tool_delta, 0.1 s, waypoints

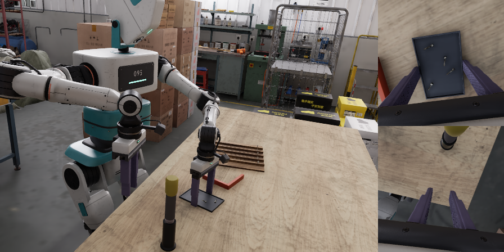R -141 501 804, -1 100 0, -23 0 -97, 38. L 97 666 1032, 0 100 0, -57 0 -82, 96. Base. Camera 678, 2 35 94, 100 -7 0

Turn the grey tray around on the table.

R499500500500500499501 L500500484500500507483 B500500500
